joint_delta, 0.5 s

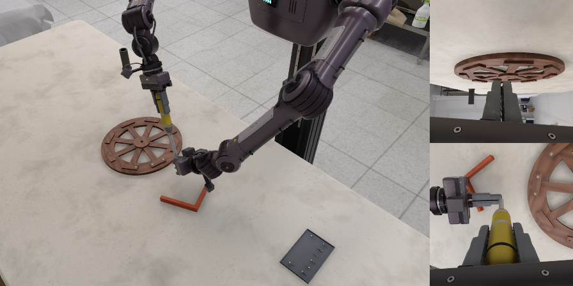R joints 56 68 -78 110 -54 -3 125, 434 -203 995, 13 42 -90, 2 -91 -42, 29. L joints 59 6 -130 50 10 30 -121, 459 -117 837, -5 -82 -56, 99 -13 9, 2. Torso joints 894. Base. Camera 950 569 1739, -50 -51 -70, -71 70 -1

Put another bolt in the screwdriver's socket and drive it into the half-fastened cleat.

R495500508499494502623471 L500500500500500499500498 B500500500
